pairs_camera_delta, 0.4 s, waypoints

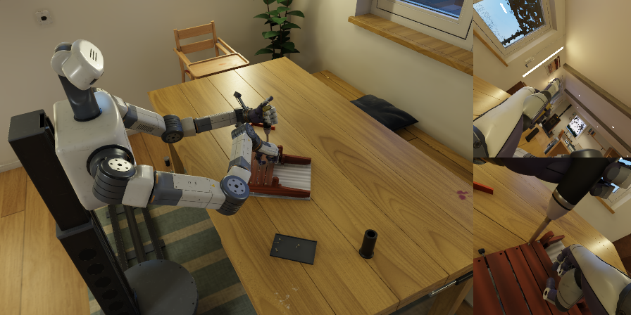R 131 27 1491, 7 77 63, 93 -27 23, 7, tips 17 32 107, 18 63 108, 6 43 74, -10 40 66, -21 39 59. L 115 -155 1385, -1 43 -90, -92 35 17, 0, tips 69 -93 80, 22 -49 86, 5 -43 81, -11 -41 78, -29 -45 74. Base. Camera 1037, -7 -77 -63

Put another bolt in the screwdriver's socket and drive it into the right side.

R: position x=+0 y=+0 z=+0 thumb thumb_x=+0 thumb_y=+0 thumb_z=+0 index index_x=+0 index_y=+0 index_z=+0 middle middle_x=+0 middle_y=+0 middle_z=-1 ring ring_x=+0 ring_y=+0 ring_z=+0 little little_x=+0 little_y=+0 little_z=+0 | L: position x=+1 y=+2 z=+1 rotation rx=+0.3 ry=+0.0 rz=-0.1 thumb thumb_x=-4 thumb_y=-2 thumb_z=+0 index index_x=+0 index_y=+1 index_z=-3 middle middle_x=+0 middle_y=+0 middle_z=-4 ring ring_x=+0 ring_y=+0 ring_z=-3 little little_x=+0 little_y=+0 little_z=-2 | base forward=+0 left=+0 turn_left=+0.0
